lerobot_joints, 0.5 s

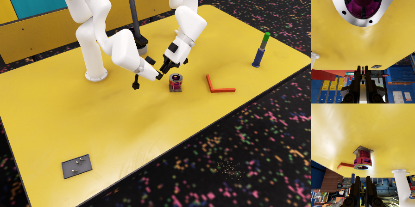R joints 33 -10 -24 149 58 50 56, 406 -147 909, 0 71 -71, -100 0 0, 11. L joints 35 7 10 128 74 30 72, 407 -99 931, 0 -71 -70, 100 0 0, 11. Camera 1148 -681 1674, -56 40 -73, 57 82 1
{"right_j1.pos": 32.7, "right_j2.pos": -10.0, "right_j3.pos": -23.9, "right_j4.pos": 148.9, "right_j5.pos": 58.0, "right_j6.pos": 49.7, "right_j7.pos": 55.6, "right_grip.pos": 12, "left_j1.pos": 35.2, "left_j2.pos": 7.3, "left_j3.pos": 9.7, "left_j4.pos": 128.4, "left_j5.pos": 74.0, "left_j6.pos": 30.3, "left_j7.pos": 72.5, "left_grip.pos": 12}

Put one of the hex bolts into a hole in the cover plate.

{"right_j1.pos": 26.8, "right_j2.pos": -9.1, "right_j3.pos": -29.7, "right_j4.pos": 145.4, "right_j5.pos": 45.8, "right_j6.pos": 54.2, "right_j7.pos": 39.2, "right_grip.pos": 11, "left_j1.pos": 33.8, "left_j2.pos": 6.9, "left_j3.pos": 8.6, "left_j4.pos": 130.9, "left_j5.pos": 73.5, "left_j6.pos": 30.5, "left_j7.pos": 69.9, "left_grip.pos": 0}
